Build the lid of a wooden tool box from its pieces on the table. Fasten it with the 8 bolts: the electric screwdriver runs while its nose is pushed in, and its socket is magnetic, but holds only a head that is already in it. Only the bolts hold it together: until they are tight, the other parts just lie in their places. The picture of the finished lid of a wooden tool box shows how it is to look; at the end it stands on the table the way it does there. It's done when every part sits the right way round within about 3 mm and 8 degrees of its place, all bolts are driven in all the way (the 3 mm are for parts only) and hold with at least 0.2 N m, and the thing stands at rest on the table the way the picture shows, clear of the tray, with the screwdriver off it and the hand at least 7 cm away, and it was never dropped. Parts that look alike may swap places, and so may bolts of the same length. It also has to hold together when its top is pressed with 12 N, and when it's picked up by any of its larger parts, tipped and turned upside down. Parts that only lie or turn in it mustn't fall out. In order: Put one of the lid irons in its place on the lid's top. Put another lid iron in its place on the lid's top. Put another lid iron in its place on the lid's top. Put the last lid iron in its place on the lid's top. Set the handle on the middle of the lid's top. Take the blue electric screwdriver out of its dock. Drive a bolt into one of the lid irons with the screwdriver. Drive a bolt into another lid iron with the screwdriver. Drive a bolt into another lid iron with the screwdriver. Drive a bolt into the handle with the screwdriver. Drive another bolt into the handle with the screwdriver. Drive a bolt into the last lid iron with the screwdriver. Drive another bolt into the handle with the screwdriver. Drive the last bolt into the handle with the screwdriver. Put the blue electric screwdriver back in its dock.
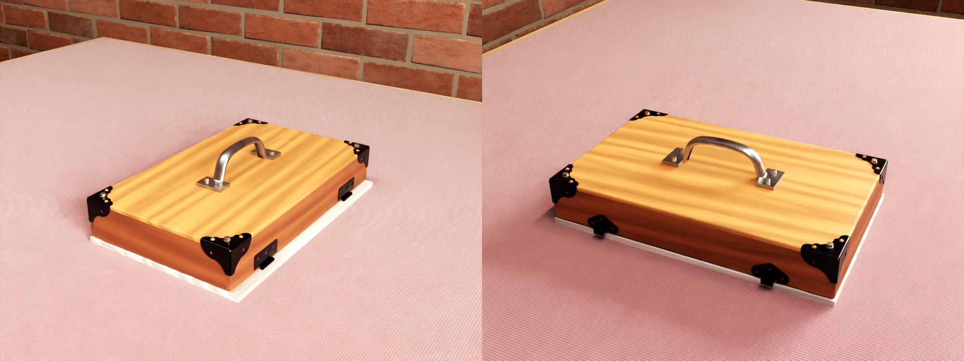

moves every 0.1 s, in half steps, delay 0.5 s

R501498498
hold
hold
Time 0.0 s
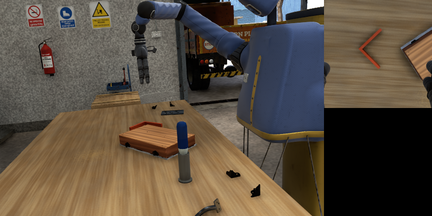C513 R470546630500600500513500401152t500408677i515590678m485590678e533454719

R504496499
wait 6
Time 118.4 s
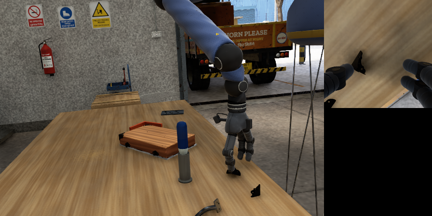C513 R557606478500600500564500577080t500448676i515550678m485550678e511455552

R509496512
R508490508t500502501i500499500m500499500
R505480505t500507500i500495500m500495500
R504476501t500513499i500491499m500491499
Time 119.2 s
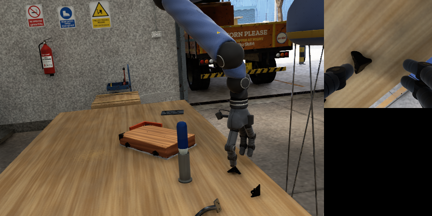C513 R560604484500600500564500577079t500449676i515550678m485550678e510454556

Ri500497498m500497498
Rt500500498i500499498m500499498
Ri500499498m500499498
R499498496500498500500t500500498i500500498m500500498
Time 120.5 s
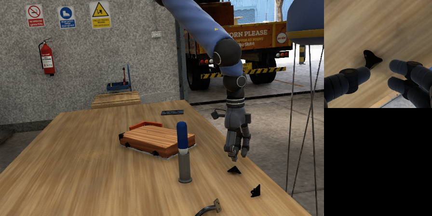C513 R556603479501600500554499584028t500477667i515527670m485527671e510451553

R502498500m500500499
Rt500502497i500498497m500498497
Rt500503496i500496496m500496496
Rt500488499i500503492m500503492
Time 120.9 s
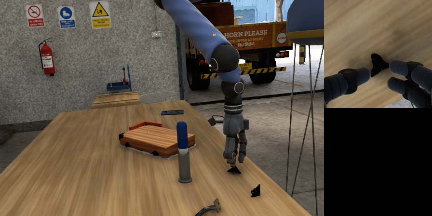C513 R554607477500600500548500588027t500477665i515527669m485527669e511454552

Rt500486498i500509494m500509494
hold
hold
hold
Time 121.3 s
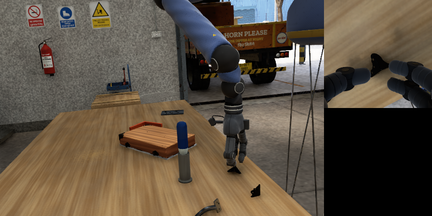C513 R554607477500600500548500587025t500478662i515525667m485525667e511455552

Rt500500499
hold
hold
hold
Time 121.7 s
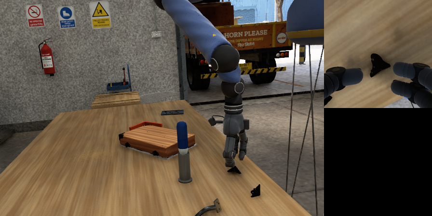C513 R554607477500600500548500587044t500466660i515532660m485532661e511455552

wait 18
Rt500499501i500499500m500499500
R502500500t500501500i500498499m500497499
R502504500t500505498i500495498m500495498
R501508498t500510496i500492497m500492497
R501508498502500500500t500510496i500492498m500492498
R501508498t500506498
R502510500t500496502i500503502m500503502
R502510500t500494503
R502508500t500495503
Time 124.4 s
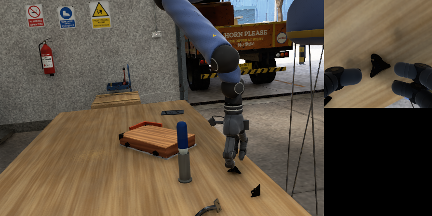C513 R554607477500600500549500587043t500466659i515531659m485531660e511455552

R504508499i500502501
R502510500
R501510498
R501508498
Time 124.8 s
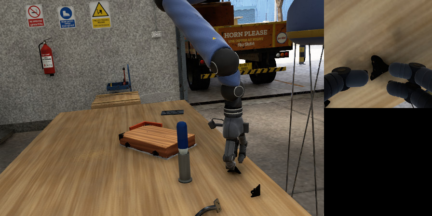C513 R553610477500600501549499587028t500474656i515525658m485524658e511457551

R502508500e500518508
R502510501t500501500e501524514
R502510501
R502508500
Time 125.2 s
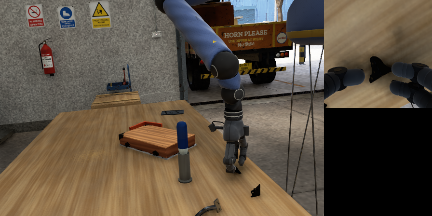C513 R554612477500600501548499587037t500469659i515529660m485529660e512459551

R504510499
R503508497
R502498500
hold
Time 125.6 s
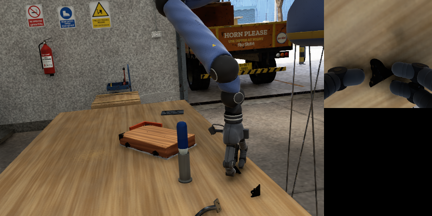C513 R554615477501600501549499587037t500469659i515529660m485529660e512462552

R502498500t500499500i500499500
hold
hold
hold
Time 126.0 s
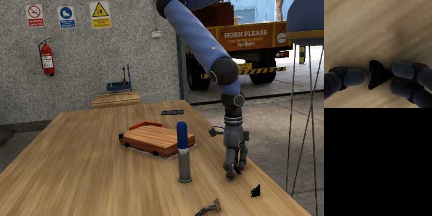C513 R554616477500600501549499587036t500470658i515529660m485529660e513464552

Rt500502500i500498500m500498500
Rt500505500i500495500m500495500
hold
Ri500496500m500495500
Rt500502500
Rt500501499i500497499m500497499
Rt500507496i500493497m500493497
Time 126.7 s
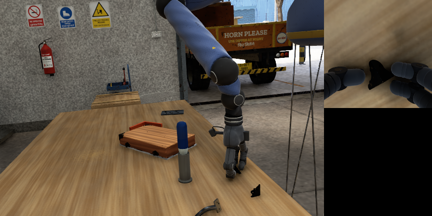C513 R554616477500600501549499587035t500470658i515528660m485529660e512464552

Rt500511495i500489496m500490496
Rt500509496i500492497m500492497
Rt500506499i500494499m500495499
Rt500503500i500497500m500497500
Ri500496500
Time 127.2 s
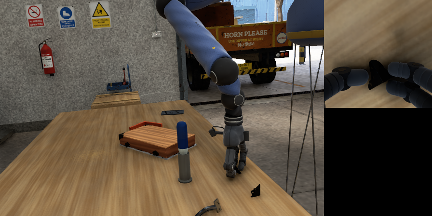C513 R554616477500600501549499587026t500475658i515523660m485523660e512463552

Rt500503500m500496500
Rt500501501i500497500m500498500
Rt500499502i500499500m500499501
Rt500500501
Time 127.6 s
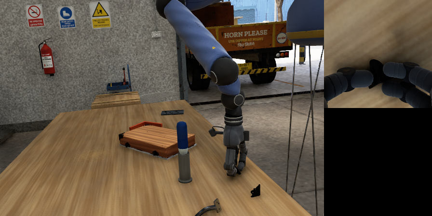C513 R554616477500600501549499587012t500482655i515516658m485517657e512463552

hold
Rt500501500i500498500m500499500
hold
hold
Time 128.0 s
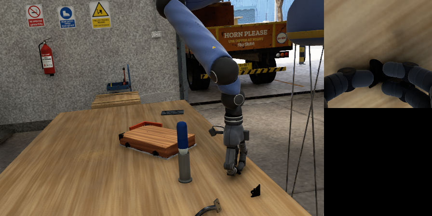C513 R554616477500600501549499587012t500482656i515516659m485516658e512463552

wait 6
R501498498
R501494498
R502488500t500502500m500498500
R502480501i500498499
R498470509500502502500t500503499i500497499m500497499
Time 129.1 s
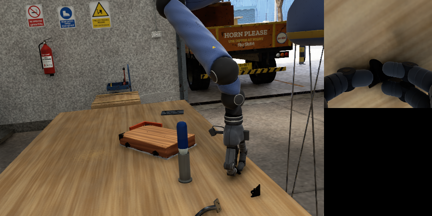C513 R554616477500600501549499587012t500481657i515516659m485516659e512463552

R493460522501506504500t500504499i500496499
R486450544499516506500m500496499
R478444565498528511500t500505498i500495498
R470444583497540515500m500495498e484462582
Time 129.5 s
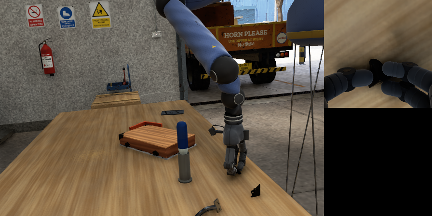C513 R554615477500600501549499587012t500481657i515515660m485516659e512463552

R465448596496548519500t500506497i500494497m500494497
R463456605493550522500t500507497
R460466612493552522500i500493497e496480606
R457474615491554523500m500493497
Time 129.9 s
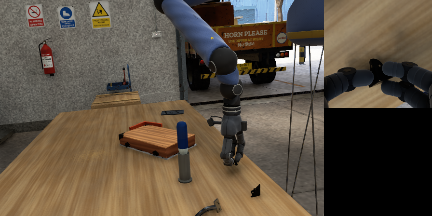C513 R551607482498600501553501585011t500482658i515515660m485516660e510457558

R458478612489554523500t500508496i500492496e507490609
R462484609487550522500m500492496
R462490601486544520500t500509496
R469500589488536517500t500509495i500491495e532534628
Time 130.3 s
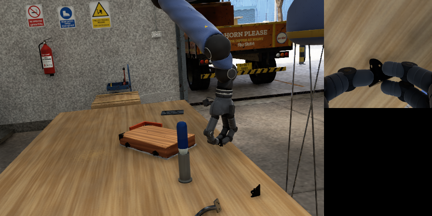C513 R543596502484599499577513562011t500482658i515515660m485515660e507450578

R474506576489528515500m500491495e543554634
R481512560494518510500t500510495i500490495e546552617
R485510540497510505500m500490495
R491508523t500511494
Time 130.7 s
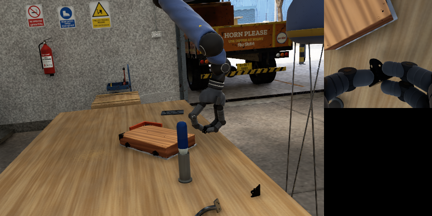C513 R533591527469595499592530526010t500482658i515515660m485515660e508447603

R496504509499502502500i500489494m500489494
R501500504
Rt500512493i500488493
Rm500488493
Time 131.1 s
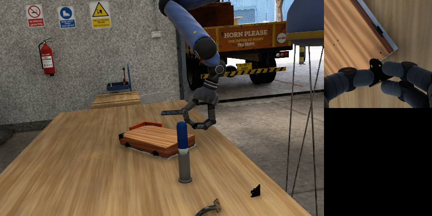C513 R526592544460592500592540503010t500483658i515515660m485515660e516456628

hold
hold
hold
hold
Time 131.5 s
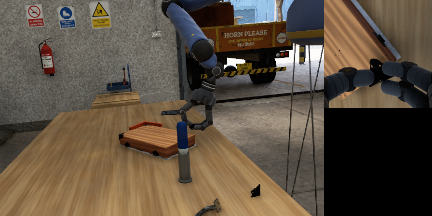C513 R525594548459591500591541500010t500483658i515515661m485515660e519457634

hold
hold
hold
hold
hold
Rt500512494
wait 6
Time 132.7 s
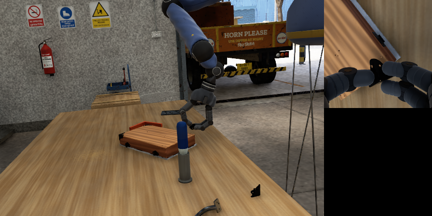C513 R525594548459591500591541501010t500483658i515515661m485515660e519457634

hold
hold
R504500499
R502510500500498500500
R500520502500496500500
R501524504m500487492
R501522504498496499500
R500512502
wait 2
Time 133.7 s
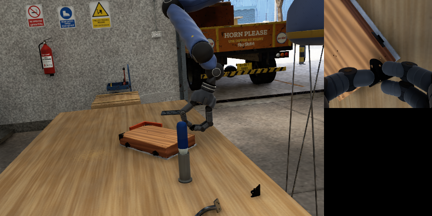C513 R525596548459591499591541502010t500483658i515515661m485515660e519457635

hold
hold
hold
Ri500487492
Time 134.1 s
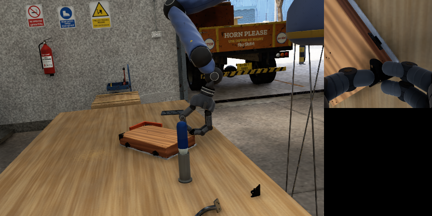C513 R524600548459591498591541503010t500483658i515515661m485515660e521460638

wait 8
Rt500511495
hold
hold
hold
hold
R504500499
